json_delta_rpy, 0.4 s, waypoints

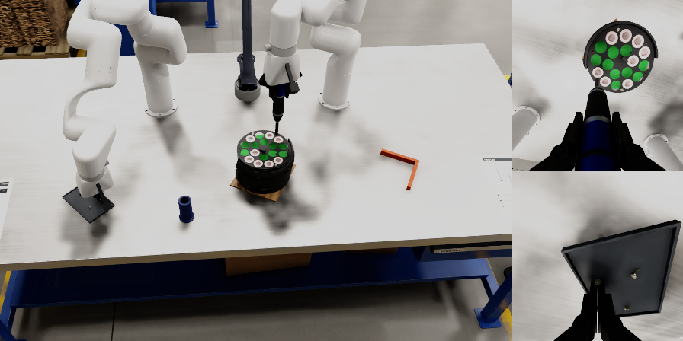R 485 -510 31, -23 -12 -97, 46 -89 0, 1. L 355 70 309, 1 -1 -100, 26 -97 1, 34. Camera 1558 -116 1337, -65 7 -75, 8 100 2

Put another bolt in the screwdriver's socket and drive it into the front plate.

{"right": {"position": {"x": -0.1, "y": 0.0, "z": -0.7}, "rotation": {"roll": 0.0, "pitch": 0.1, "yaw": 0.0}, "grip": 0.01}, "left": {"position": {"x": -1.3, "y": 1.3, "z": -7.0}, "rotation": {"roll": 0.4, "pitch": 0.4, "yaw": 0.0}, "grip": 0.00}}
